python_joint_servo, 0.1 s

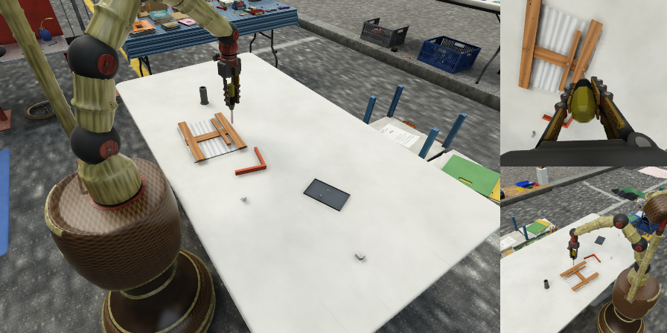R joints -23 21 17 90 0 52 96, 588 239 178, 0 0 -100, 96 30 0, 32. Torso joints 150. Base. Camera 77 -776 814, 38 63 -68, 86 -52 -1
arm.servo_j([-0.403, 0.359, 0.303, 1.573, 0.002, 0.901, 1.672])
arm.gripper.move(0.032)
torso.move(0.150)
base.move(0.000, 0.000, 0.000)

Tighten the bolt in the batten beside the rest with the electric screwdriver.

arm.servo_j([-0.403, 0.359, 0.303, 1.573, 0.002, 0.902, 1.673])
arm.gripper.move(0.000)
